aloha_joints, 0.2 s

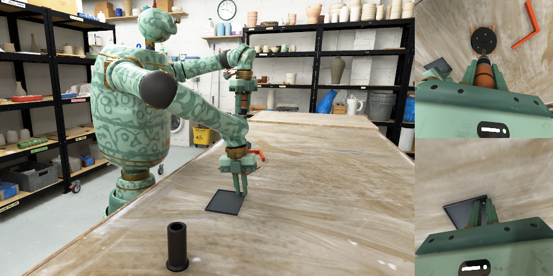R joints 95 51 -112 105 -130 72 -42, 498 -269 18, 15 -1 -99, 98 -11 15, 12. L joints 115 12 -95 90 138 -107 66, 479 2 251, 0 0 -100, 71 71 0, 32. Torso joints 266. Base. Camera 535 -1092 385, -18 96 -23, 98 18 0
[2.015, 0.208, -1.660, 1.575, 2.416, -1.860, 1.155, 0.29, 1.650, 0.890, -1.958, 1.826, -2.274, 1.259, -0.741, 0.11, 0.266, 0.000, 0.000, 0.000]

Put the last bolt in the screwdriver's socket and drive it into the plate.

[2.017, 0.208, -1.660, 1.574, 2.418, -1.861, 1.155, 0.20, 1.646, 0.890, -1.958, 1.824, -2.275, 1.255, -0.740, 0.08, 0.266, 0.000, 0.000, 0.000]
